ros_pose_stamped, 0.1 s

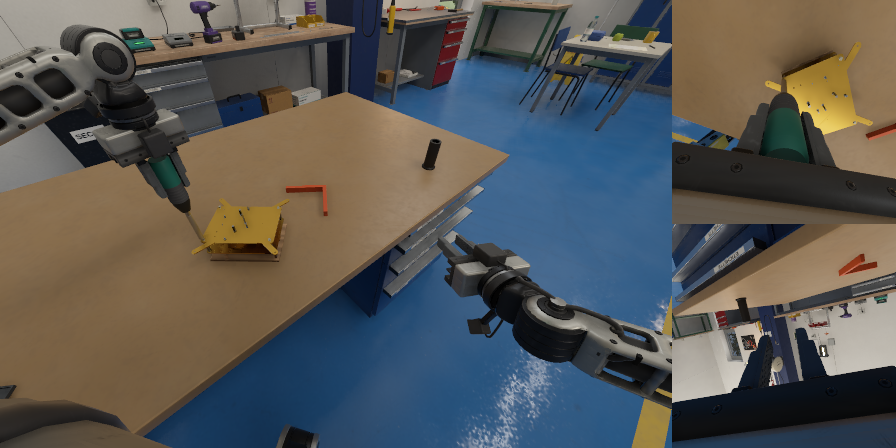R 489 -126 138, 87 38 -32, -39 92 0, 28. L 424 414 229, -1 0 -100, 92 -39 -1, 34. Base. Head 14 45. Camera 119 19 515, 69 17 -71, 24 -97 0
right_pose: {position: {x: 0.4889, y: -0.1259, z: 0.1378}, orientation: {x: -0.163, y: 0.795, z: 0.119, w: 0.572}}
right_gripper: {position: 0.0276}
left_pose: {position: {x: 0.4243, y: 0.4140, z: 0.2293}, orientation: {x: -0.834, y: -0.551, z: 0.004, w: 0.002}}
left_gripper: {position: 0.0344}
base: {forward: 0.0000, left: 0.0000, turn_left: 0.000}
head: {pan: 0.239, tilt: 0.786}

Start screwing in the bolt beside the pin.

right_pose: {position: {x: 0.4888, y: -0.1260, z: 0.1379}, orientation: {x: -0.163, y: 0.795, z: 0.119, w: 0.573}}
left_pose: {position: {x: 0.4243, y: 0.4140, z: 0.2281}, orientation: {x: -0.834, y: -0.552, z: 0.004, w: 0.002}}
left_gripper: {position: 0.0000}
base: {forward: 0.0001, left: 0.0000, turn_left: 0.000}
